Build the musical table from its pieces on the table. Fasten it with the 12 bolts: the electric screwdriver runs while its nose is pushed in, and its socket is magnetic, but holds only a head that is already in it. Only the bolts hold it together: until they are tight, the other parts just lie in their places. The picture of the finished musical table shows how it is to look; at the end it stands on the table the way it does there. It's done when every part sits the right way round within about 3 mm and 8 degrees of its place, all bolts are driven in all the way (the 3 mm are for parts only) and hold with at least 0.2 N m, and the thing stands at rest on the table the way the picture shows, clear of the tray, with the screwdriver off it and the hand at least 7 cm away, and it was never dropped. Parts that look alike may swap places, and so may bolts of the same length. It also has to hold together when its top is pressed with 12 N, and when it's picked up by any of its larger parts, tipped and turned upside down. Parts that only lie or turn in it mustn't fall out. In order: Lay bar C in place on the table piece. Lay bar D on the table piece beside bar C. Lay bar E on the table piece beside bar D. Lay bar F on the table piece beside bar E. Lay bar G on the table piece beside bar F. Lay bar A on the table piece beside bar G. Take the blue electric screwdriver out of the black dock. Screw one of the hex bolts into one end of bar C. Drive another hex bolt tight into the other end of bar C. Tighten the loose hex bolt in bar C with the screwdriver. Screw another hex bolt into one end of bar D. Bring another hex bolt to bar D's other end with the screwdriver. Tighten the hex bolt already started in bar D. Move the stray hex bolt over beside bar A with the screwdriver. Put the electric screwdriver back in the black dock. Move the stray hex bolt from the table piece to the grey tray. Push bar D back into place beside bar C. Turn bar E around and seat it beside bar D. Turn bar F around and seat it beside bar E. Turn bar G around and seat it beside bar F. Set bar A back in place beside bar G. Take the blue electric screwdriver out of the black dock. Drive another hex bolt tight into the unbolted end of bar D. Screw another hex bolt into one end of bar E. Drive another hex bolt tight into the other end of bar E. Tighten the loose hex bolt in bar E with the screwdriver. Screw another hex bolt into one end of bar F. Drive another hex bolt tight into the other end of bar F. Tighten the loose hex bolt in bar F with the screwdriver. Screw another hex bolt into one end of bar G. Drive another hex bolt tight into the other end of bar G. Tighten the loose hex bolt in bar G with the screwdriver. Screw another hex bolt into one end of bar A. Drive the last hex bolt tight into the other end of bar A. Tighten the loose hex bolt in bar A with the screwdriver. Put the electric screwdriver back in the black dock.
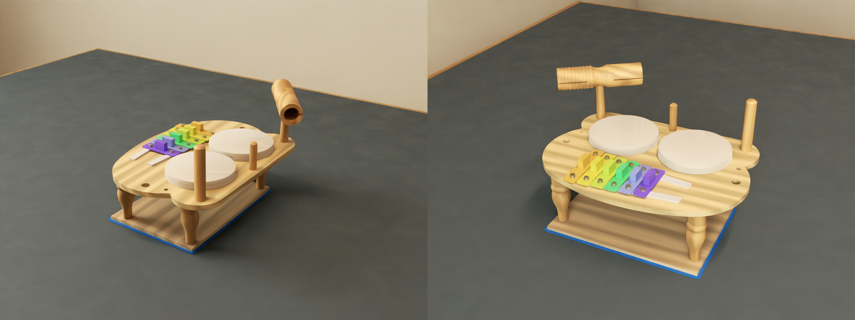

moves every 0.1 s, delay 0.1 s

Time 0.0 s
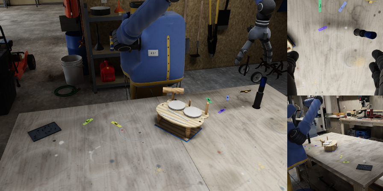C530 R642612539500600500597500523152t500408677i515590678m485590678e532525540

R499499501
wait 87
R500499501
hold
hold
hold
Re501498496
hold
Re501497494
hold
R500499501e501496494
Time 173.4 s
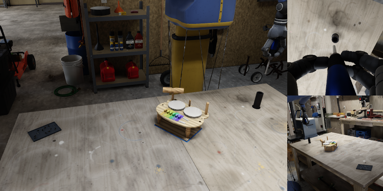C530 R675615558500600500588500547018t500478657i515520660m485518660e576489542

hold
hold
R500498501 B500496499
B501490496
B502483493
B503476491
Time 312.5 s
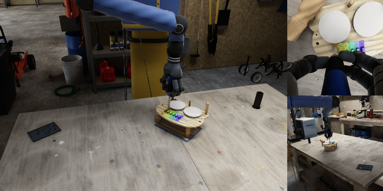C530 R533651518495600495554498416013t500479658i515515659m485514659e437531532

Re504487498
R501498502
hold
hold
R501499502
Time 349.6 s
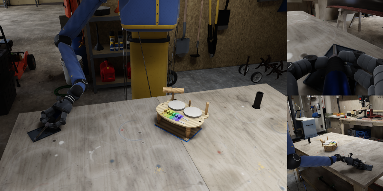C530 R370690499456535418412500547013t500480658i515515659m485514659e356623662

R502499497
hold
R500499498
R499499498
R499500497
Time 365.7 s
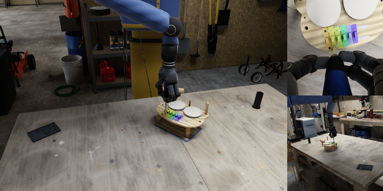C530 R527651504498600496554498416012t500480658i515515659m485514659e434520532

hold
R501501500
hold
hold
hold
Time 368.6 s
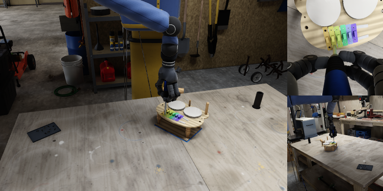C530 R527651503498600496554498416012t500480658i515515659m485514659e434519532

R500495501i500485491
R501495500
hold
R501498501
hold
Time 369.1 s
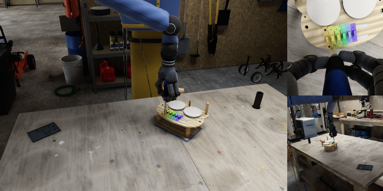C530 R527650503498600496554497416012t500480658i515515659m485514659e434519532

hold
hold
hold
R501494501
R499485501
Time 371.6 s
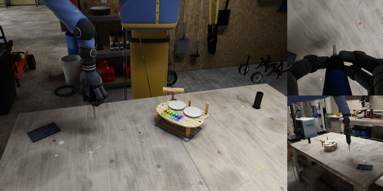C530 R434653495500600496589498454012t500480658i515515659m485514659e366509560

R453503498500491500500
R453501498499491500500e480500517
R454504498500492501500
R452505496500492501500
R452507496500493500500
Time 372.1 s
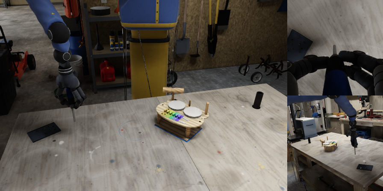C530 R408656493501600496595497469012t500480658i515515659m485514659e353512571

R451505496499493500500e482514519
R452504497499493500500
R452504497500494500500
R457503495500495501500
R463506498500496501500
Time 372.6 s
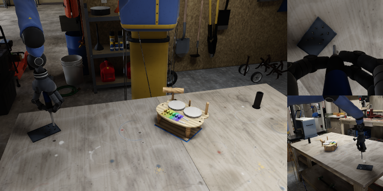C530 R380660491503600496598496482012t500480658i515515659m485514659e344516581

R471506500499497501500e498505503
R482508501
R492508501
R499505502
hold
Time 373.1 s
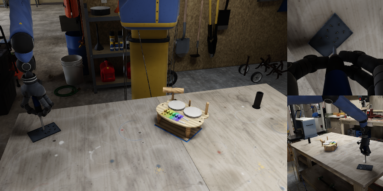C530 R369665490502600496599497486012t500480658i515515659m485514659e342518583

R501497501
R501497501500500500500
hold
hold
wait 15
R501499502
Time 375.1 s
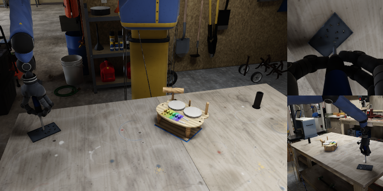C530 R369665490502600496599497486012t500480658i515515659m485514659e342519583

R500501503
R500503503
R500503503
R501502503
R500501503
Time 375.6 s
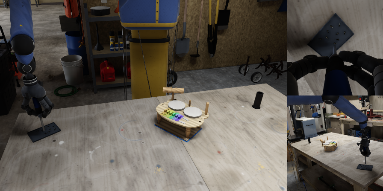C530 R368668491502600496599497486012t500480658i515515659m485514659e342520583

R500501503
R501502503
R501502502
R501502502
R501502502
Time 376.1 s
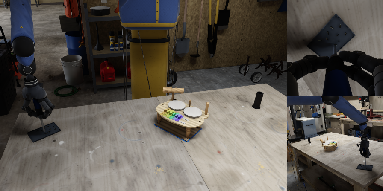C530 R368670492502600496599497486012t500480658i515515659m485514659e342521583

R501502502
R501501502
R501500501
R501499501
hold
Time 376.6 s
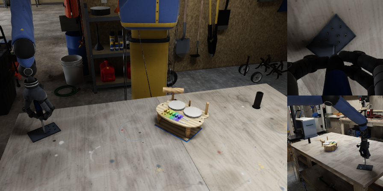C530 R368672492502600496599497486012t500480658i515515659m485514659e342522583

R501498502
R501499501
R501500501
R501500501
R501497501
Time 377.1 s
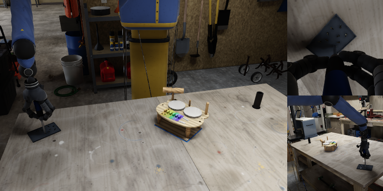C530 R368673492502600496599497486012t500480658i515515659m485514659e342523583

hold
hold
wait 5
R501499501
R502500500
R501500500500501500500
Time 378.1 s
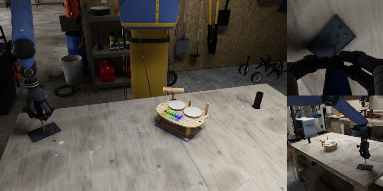C530 R368673492502600496599497486012t500480658i515515659m485514659e342523583

R500500499500503500500
R498500498500508500500
R498500497500513500500
R498500497500518500500
R497499498500522500500
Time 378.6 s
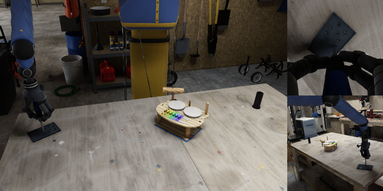C530 R367673491502600496596497471012t500480658i515515659m485514659e343525582

R497499498500523500500
R498499498500523501500e503508497
R498499498500523501500
R498500498500523500500
R497500499500523500500
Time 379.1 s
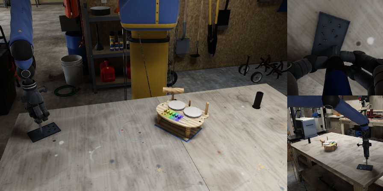C530 R366673489500600496578497437012t500480658i515515659m485514659e343528583

R498499499500523501500e504508498
R498499499499523501500
R498500499499523500500
R498499498500523500500
R497499498500523500500e506508494
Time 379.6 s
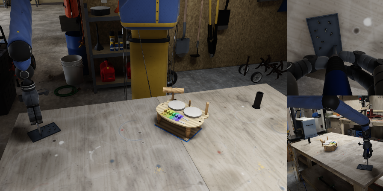C530 R364673488499600496539497408012t500480658i515515659m485514659e343532583

R499499497500523501500
R499499498500523501500
R498499498500523500500
R497499498500523500500
R499499497500523501500
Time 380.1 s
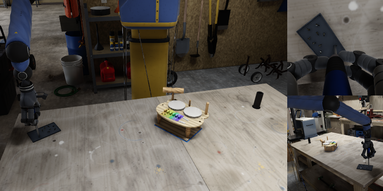C530 R363673486497600498500498400012t500480658i515515659m485514659e344535582

R499499496499523501500e507507493
R497499496499522500500
R497498494500520500500
R498498493500514501500
R499498492500506501500
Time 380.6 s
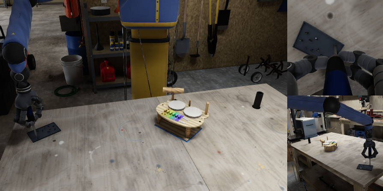C530 R361673483497600499459498409012t500480658i515515659m485514659e347538580

R499497494
R500497495499500500500
R500498496
R500498497
R500498498
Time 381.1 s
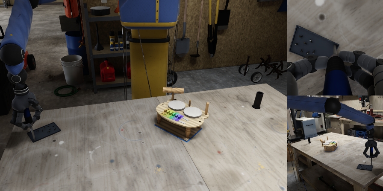C530 R360673479496600499454498411012t500480658i515515659m485514659e349539578

hold
hold
hold
hold
hold
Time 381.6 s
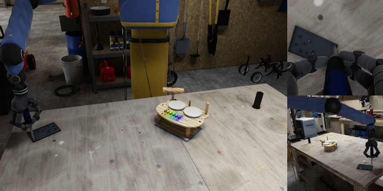C530 R360673479496600499454498411012t500480658i515515659m485514659e350539577

hold
R501494502500503500500
R501489503500508500500
R502489504500514501500
R503493505500520501500e501503499
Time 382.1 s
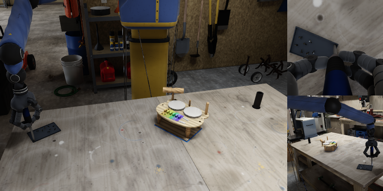C530 R359671479496600500449498414012t500480658i515515659m485514659e349538578

R503496506500523500500
R502496507499525499500
R499497512494523495500
R496500518488519491500
R493500522483518490500e459506560
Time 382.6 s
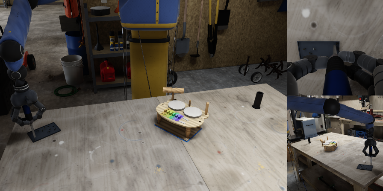C530 R360670482498600498418497442012t500480658i515515659m485514659e344540584

R496501521482517491500
R500502516485513493500e475516551
R502502510490508495500e485525538
R502500506493505497500e492525529
R502500506494505498500e494525527
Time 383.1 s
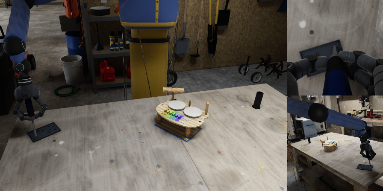C530 R359672490507595470405497468012t500480658i515515659m485514659e327549615

R500500508494505498500e495523527
R501500508494505498500e496523525
R500498507494505498500e498522525
R502500507494505498500e499523524
R503500506494505499500e500521523
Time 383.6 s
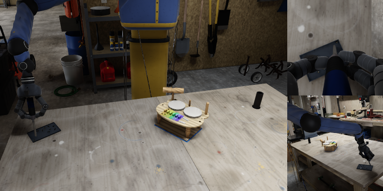C530 R358672493507592461403498477012t500480658i515515659m485514659e324558627

R504501506494505499500e501521522
R503500507494506499500e501519523
R503500507494506499500e501518522
R504500507493505500500e501516521
R504501507493505500500e501514521
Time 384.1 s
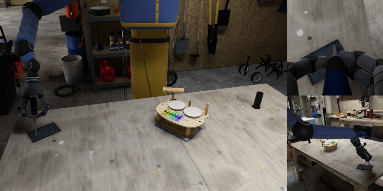C530 R359673496504587451401498488012t500480658i515515659m485514659e324568640

R505502508492507499500e501515524
R505503509490509499500
R507504511489510500500
R508504511487511501500
R511508511485513502500
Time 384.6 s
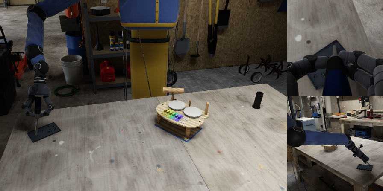C530 R361675499497578437400498502012t500480658i515515659m485514659e324574652

R514511512483515502500e513531524
R516511511483515503500m500489495e523546524
R514510509484514504500e533558523
R514512508484514505500e541564518
R513513506485514506500
